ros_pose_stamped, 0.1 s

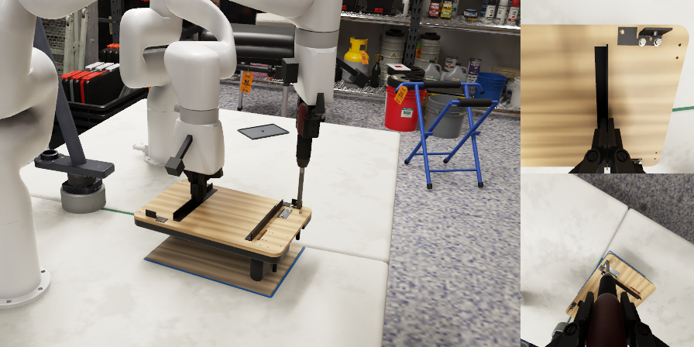R 520 -36 290, -2 8 -100, 47 -88 -8, 34. L 311 -61 124, 0 -1 -100, -99 14 0, 1. Camera 670 -1010 610, -22 89 -40, 96 26 5
right_pose: {position: {x: 0.5203, y: -0.0358, z: 0.2901}, orientation: {x: -0.970, y: -0.241, z: 0.000, w: 0.043}}
right_gripper: {position: 0.0343}
left_pose: {position: {x: 0.3109, y: -0.0607, z: 0.1237}, orientation: {x: 0.656, y: -0.755, z: 0.001, w: 0.003}}
left_gripper: {position: 0.0012}

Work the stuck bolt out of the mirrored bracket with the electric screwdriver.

right_pose: {position: {x: 0.5202, y: -0.0360, z: 0.2904}, orientation: {x: -0.970, y: -0.240, z: 0.002, w: 0.038}}
right_gripper: {position: 0.0000}
left_pose: {position: {x: 0.3109, y: -0.0607, z: 0.1244}, orientation: {x: 0.657, y: -0.754, z: 0.001, w: 0.002}}
left_gripper: {position: 0.0000}
